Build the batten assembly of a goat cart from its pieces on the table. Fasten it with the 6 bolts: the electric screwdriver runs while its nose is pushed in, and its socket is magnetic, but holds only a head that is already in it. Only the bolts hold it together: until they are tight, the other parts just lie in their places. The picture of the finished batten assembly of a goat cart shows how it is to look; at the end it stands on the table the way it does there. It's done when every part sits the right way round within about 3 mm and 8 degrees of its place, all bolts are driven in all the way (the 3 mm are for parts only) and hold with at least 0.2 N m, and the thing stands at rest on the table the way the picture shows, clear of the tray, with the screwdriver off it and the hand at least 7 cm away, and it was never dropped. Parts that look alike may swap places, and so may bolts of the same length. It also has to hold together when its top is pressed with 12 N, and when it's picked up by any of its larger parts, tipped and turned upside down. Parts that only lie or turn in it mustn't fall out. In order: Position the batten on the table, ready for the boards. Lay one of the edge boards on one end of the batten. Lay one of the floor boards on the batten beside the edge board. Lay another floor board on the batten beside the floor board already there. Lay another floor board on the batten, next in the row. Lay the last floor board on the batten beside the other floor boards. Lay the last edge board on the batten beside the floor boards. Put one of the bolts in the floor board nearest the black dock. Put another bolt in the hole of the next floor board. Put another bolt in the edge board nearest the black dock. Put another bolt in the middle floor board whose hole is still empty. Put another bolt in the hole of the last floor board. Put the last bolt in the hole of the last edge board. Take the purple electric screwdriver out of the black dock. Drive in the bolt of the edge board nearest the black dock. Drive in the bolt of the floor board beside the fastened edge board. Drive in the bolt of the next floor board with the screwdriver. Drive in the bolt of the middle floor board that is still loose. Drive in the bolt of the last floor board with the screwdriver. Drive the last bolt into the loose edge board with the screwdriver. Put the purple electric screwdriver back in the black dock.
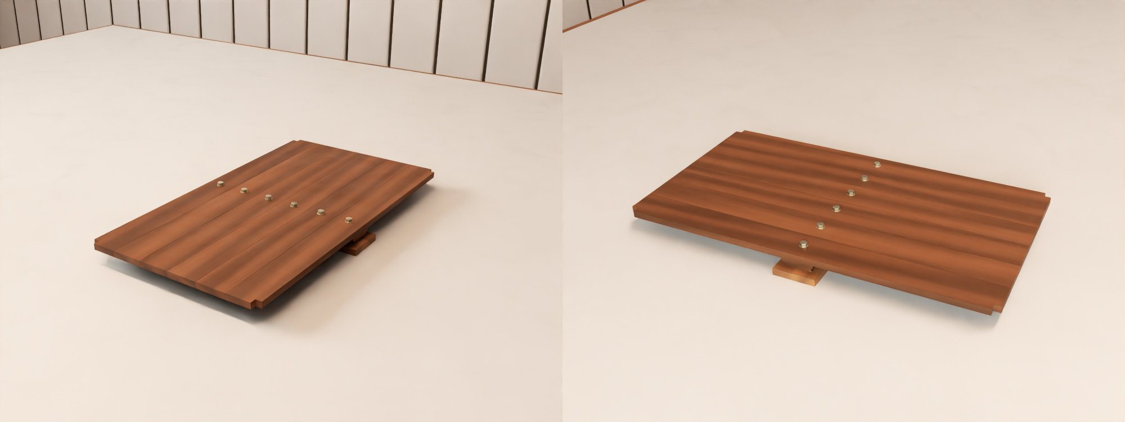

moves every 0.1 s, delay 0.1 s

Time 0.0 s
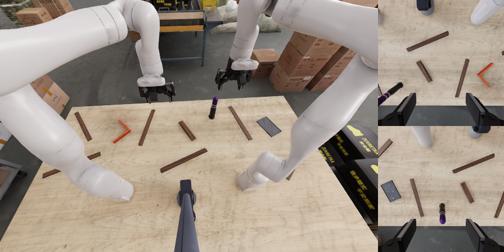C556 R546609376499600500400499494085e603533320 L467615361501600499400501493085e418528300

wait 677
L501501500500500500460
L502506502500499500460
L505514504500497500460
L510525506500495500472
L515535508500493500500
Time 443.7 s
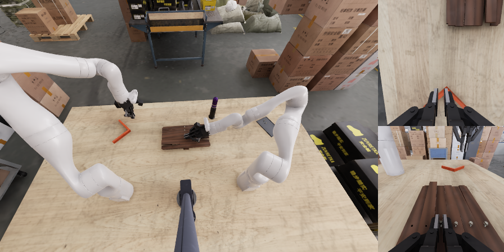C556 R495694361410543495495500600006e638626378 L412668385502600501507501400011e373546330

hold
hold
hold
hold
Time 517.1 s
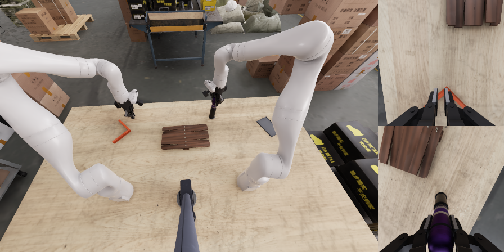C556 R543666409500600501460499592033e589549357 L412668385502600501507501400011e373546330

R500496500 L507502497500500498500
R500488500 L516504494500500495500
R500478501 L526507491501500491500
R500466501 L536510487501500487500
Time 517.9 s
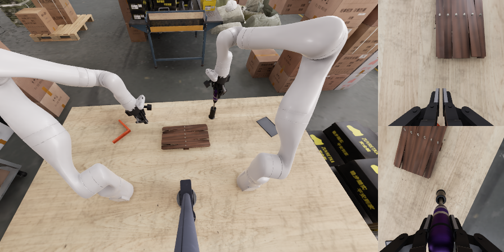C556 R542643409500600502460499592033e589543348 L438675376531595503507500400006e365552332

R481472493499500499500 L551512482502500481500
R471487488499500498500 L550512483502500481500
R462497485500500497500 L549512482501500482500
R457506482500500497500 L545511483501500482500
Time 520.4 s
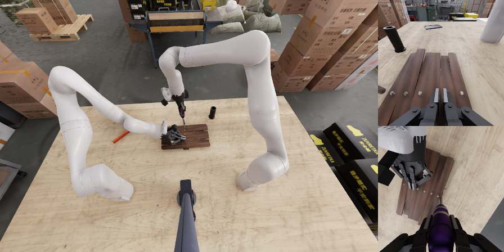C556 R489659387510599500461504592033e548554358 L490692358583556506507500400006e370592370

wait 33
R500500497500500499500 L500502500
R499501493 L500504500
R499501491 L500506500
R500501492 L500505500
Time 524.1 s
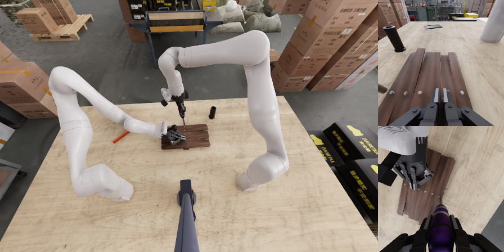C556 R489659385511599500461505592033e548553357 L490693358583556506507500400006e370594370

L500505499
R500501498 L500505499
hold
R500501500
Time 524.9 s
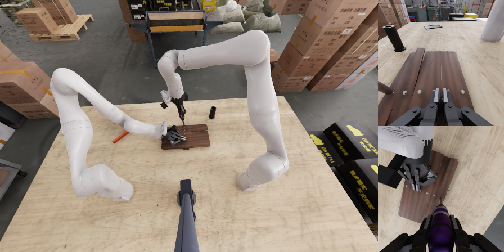C556 R489660384511599500461504592033e548553357 L490694358583555506507500400006e369595371

R506502499500500504500
R510503499501500507500
R510504500501500507500
R508504500501500505500
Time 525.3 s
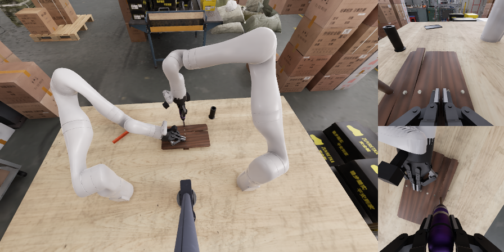C556 R491660383504600500461501592033e555549355 L490694358583555506507500400006e369595371

R504503499
hold
hold
hold
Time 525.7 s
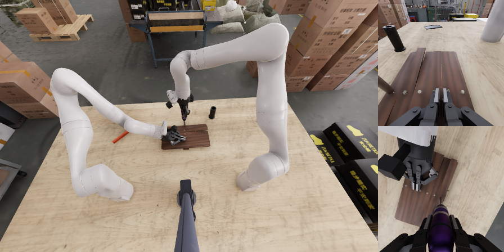C556 R493661383501600501461499592033e558549354 L490694358583555506507500400006e369595371

Re493497493 Le512493503
hold
hold
hold
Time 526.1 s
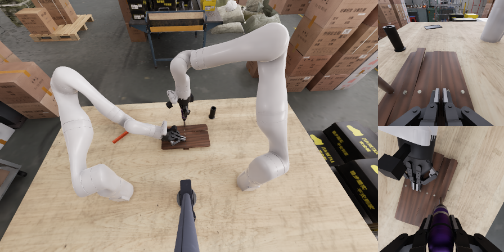C556 R493661383501600501461499592033e556547352 L490694358583555506507500400006e371593371

hold
hold
hold
hold
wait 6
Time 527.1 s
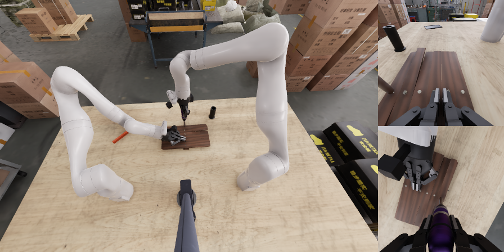C556 R493661383501600501461499592033e556547352 L490694358583555506507500400006e371593371

hold
hold
hold
hold
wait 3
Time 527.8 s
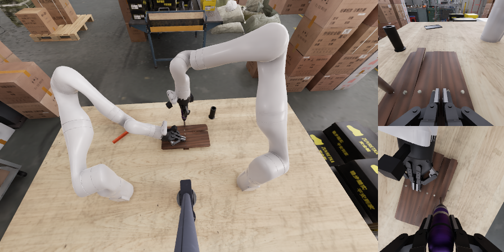C556 R493661383501600501461499592033e556547352 L490694358583555506507500400006e371593371

hold
hold
R500504500
R500506500
R500507500
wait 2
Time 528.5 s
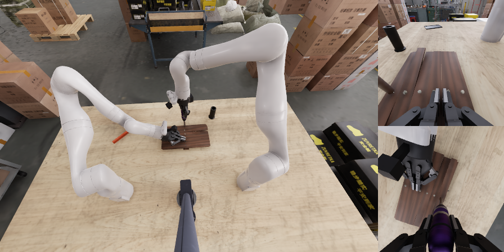C556 R493661383501600501461500592033e556548353 L490694358583555506507500400006e371593371

hold
R501506500
hold
hold
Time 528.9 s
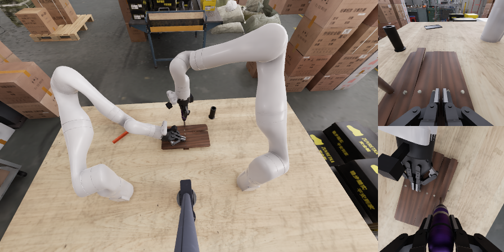C556 R493662383501600501461499592033e556548353 L490694358583555506507500400006e371593371

hold
hold
hold
hold
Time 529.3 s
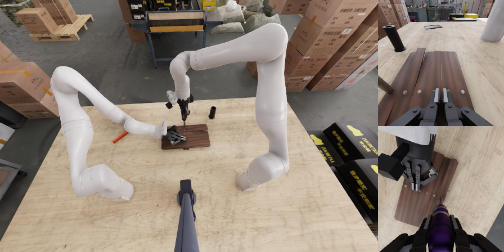C556 R493662383501600501461500592033e556548353 L490694358583555506507500400006e371593371

hold
hold
R500506500
hold
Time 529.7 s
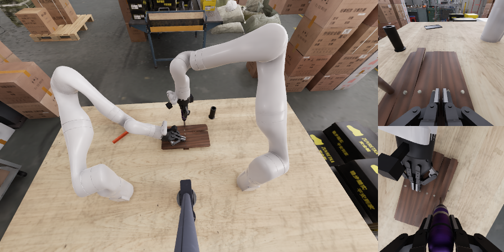C556 R493662383501600501461500592033e556548353 L490694358583555506507500400006e371593371

hold
hold
hold
hold
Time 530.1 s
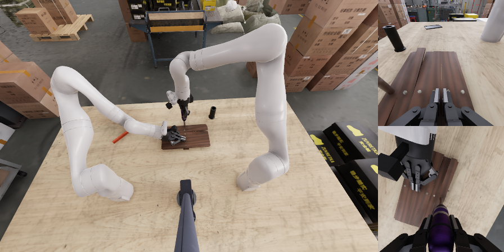C556 R493662383501600501461500592033e555548353 L490694358583555506507500400006e371593371

hold
hold
hold
R501506499
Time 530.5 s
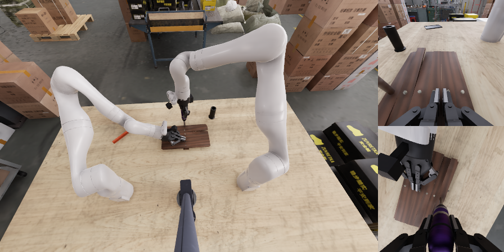C556 R493662383501600501461500592033e556548353 L490694358583555506507500400006e371593371

hold
hold
hold
R500505500
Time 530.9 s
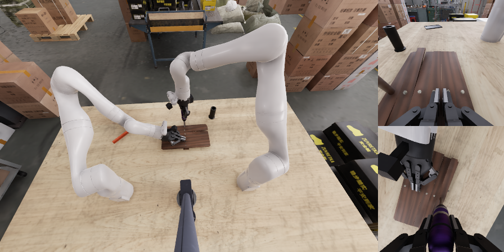C556 R493662383501600501461499592033e556548353 L490694358583555506507500400006e371593371

hold
hold
hold
R501506500
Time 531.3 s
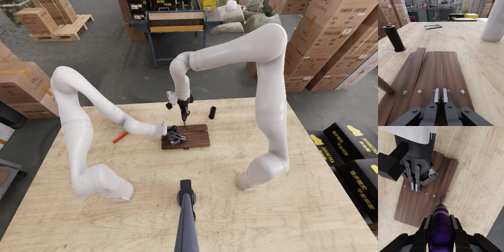C556 R493662383501600501461499592033e555548353 L490694358583555506507500400006e371593371

hold
hold
hold
hold
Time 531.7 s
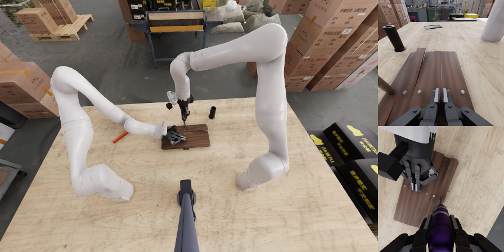C556 R493663383501600501461499592033e556548353 L490694358583555506507500400006e371593371

hold
hold
hold
hold
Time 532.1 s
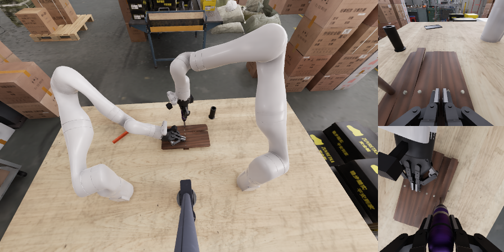C556 R493663383501600501461499592033e556548353 L490694358583555506507500400006e371593371

hold
hold
hold
hold
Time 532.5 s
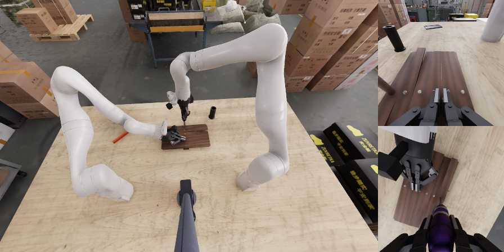C556 R493663383501600501461499592033e556548353 L490694358583555506507500400006e371593371

hold
R500503500
R500500500
R500497500
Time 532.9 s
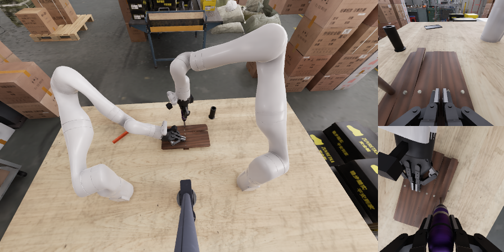C556 R493662383501600501461499592033e556548353 L490694358583555506507500400006e371593371

R500494500
R500493499
R499490499
R497491497500500498500
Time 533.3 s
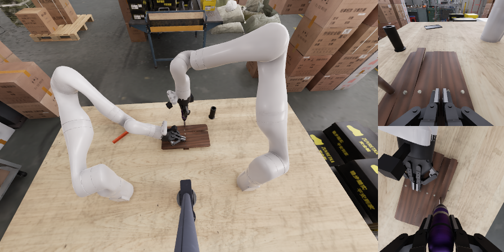C556 R493660383501600501461499592033e556547352 L490694358583555506507500400006e371593371

R493495493500500495500
R491497491500500493500
R492499491500500493500
R494499494500500495500
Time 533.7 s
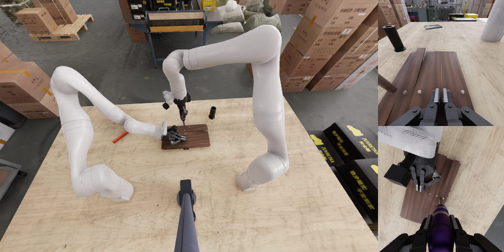C556 R490658380508600501461502592033e551548352 L490694358583555506507500400006e371593371

hold
hold
hold
hold
Re490493484
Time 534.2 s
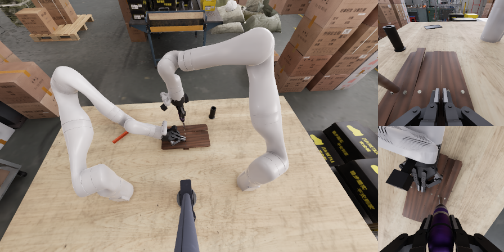C556 R489659379511599501461504592033e547550352 L490694358583555506507500400006e371593371

hold
hold
hold
hold
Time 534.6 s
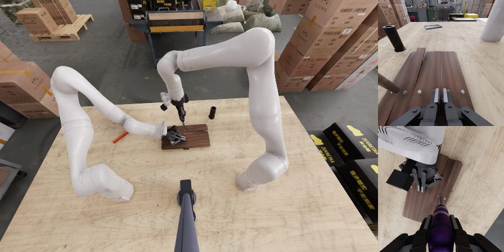C556 R489659379511599501461504592033e545548348 L490694358583555506507500400006e371593371

hold
hold
hold
hold
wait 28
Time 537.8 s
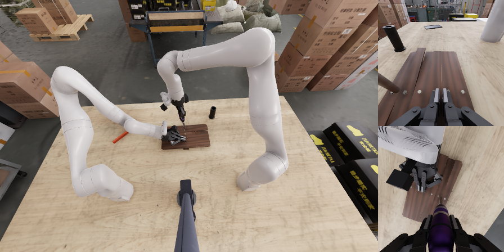C556 R489658379511599501461504592033e545548348 L490694358583555506507500400006e371593371

hold
hold
hold
hold
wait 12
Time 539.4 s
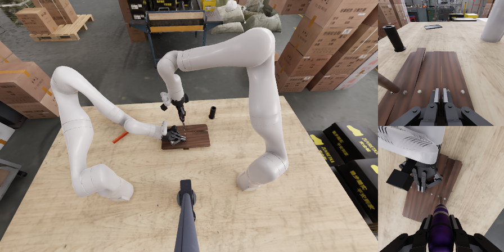C556 R489658379511599501461504592033e545548348 L490694358583555506507500400006e371593371

hold
hold
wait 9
R498500497500500498500
R496501493501500496500
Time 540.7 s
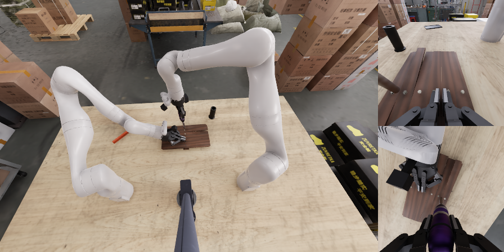C556 R489658379511599501461504592033e545548348 L490694358583555506507500400006e371593371

R493502490502499495500
R493502491502499495500
R495502494501500496500
R498502497
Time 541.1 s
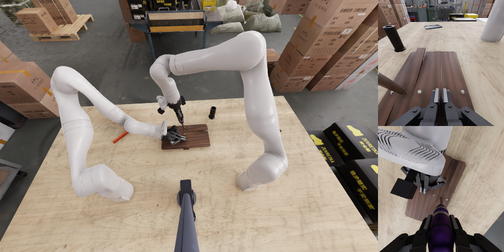C556 R486660375518598503460505592033e538550346 L490694358583555506507500400006e371593371

hold
R500500500
R500501500
R500501500
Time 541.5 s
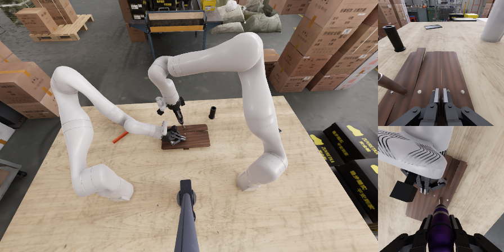C556 R486660375519598503461505592033e538550346 L490694358583555506507500400006e371593371

R500501500
R501501500500500501500
R505501500500500504500
R509501501499500507500
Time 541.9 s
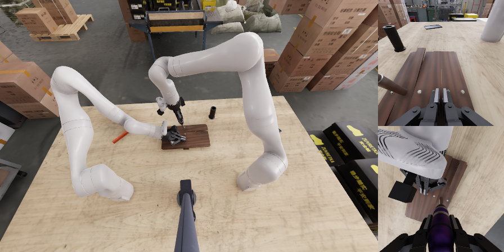C556 R486660375518598503461504592033e538550346 L490694358583555506507500400006e371593371

R512501502499500508500
R512502502499500508500
R511502501499500507500
R509502501499500507500
